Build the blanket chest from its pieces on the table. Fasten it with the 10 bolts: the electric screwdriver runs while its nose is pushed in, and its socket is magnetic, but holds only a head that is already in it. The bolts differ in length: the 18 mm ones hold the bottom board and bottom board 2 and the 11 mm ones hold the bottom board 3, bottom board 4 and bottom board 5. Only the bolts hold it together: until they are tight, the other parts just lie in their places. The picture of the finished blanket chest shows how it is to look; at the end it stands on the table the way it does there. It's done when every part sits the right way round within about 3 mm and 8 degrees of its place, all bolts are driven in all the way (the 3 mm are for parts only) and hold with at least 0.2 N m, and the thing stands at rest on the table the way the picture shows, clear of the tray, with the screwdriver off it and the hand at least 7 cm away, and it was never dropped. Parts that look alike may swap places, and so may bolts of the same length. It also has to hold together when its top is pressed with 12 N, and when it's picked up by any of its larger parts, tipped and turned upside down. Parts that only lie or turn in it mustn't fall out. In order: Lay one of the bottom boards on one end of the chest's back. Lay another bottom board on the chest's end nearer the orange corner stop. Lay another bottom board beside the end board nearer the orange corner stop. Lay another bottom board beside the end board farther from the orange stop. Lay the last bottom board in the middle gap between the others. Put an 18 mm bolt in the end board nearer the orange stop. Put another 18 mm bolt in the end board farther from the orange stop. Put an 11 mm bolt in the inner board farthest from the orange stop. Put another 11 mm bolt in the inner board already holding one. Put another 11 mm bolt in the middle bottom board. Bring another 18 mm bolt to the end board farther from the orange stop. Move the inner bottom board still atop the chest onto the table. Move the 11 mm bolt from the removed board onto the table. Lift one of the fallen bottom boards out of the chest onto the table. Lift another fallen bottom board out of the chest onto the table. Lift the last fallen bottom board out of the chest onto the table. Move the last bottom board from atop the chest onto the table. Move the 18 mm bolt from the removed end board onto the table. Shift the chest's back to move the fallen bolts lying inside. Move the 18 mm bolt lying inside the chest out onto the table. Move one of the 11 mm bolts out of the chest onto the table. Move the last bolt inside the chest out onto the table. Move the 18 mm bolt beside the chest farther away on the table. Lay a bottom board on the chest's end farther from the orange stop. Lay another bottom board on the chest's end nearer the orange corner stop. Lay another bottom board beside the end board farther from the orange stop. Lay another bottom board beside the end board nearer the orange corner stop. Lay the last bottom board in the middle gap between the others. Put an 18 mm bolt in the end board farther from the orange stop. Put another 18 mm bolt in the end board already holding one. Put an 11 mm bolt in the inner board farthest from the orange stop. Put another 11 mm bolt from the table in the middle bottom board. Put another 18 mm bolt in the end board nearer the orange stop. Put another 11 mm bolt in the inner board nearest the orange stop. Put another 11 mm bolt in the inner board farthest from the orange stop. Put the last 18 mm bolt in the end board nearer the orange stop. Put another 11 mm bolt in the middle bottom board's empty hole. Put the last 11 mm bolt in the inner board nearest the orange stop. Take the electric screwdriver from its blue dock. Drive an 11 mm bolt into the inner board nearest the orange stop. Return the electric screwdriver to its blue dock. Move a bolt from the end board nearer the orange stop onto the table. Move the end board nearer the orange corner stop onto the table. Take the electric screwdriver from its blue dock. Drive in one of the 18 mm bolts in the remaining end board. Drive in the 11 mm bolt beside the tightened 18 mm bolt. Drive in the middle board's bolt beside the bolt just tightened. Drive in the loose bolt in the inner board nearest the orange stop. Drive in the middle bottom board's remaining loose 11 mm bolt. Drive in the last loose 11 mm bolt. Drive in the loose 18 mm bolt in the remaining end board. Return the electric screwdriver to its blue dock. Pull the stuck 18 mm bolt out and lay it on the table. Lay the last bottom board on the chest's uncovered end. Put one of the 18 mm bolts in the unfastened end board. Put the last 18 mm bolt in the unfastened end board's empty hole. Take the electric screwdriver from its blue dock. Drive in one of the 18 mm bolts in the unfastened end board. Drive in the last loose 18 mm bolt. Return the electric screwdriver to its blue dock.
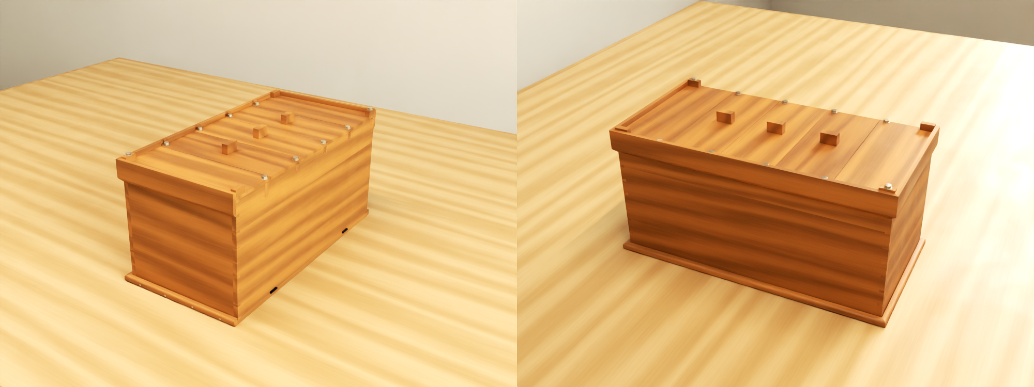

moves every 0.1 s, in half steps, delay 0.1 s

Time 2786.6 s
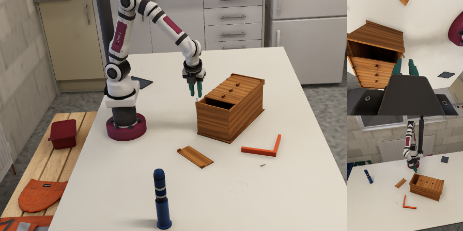C529 R509702644505594533410490543016

R502498496478548509500
R502498494478548505500
R502498494478548503500
R500498494480548501500
R502500496482548499500
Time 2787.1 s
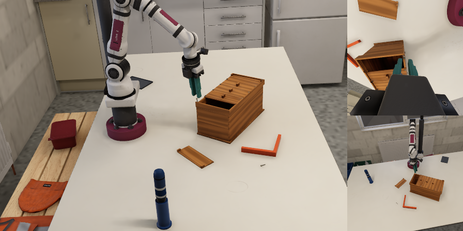C529 R509702643508599513434496575016

R502500496484544499500
R500500496486538497500
R500498496488530497500
R500498498492522498500
R500498498496514498500
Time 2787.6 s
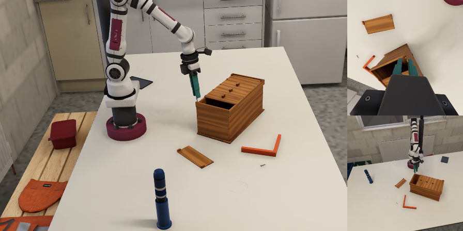C529 R510702642511599495465509593016

hold
hold
hold
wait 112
R500500500500500500496
R500502500
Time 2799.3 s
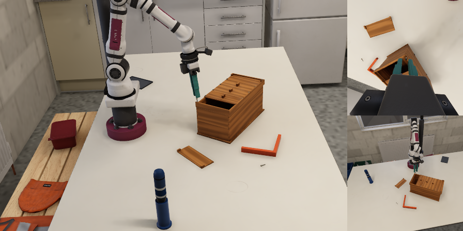C529 R510701641512599492471511595016

R500506502498500498500
R498508502
R498510500498500496500
R498512500
R498510500498500496500
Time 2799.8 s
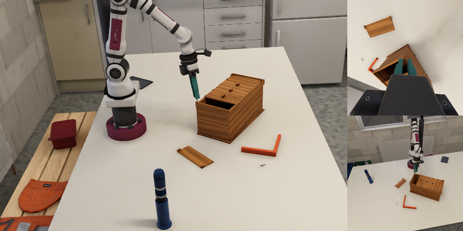C529 R509703641514599491471513595012

R500508500
R502508500
hold
R500504500
R498502500500500500488
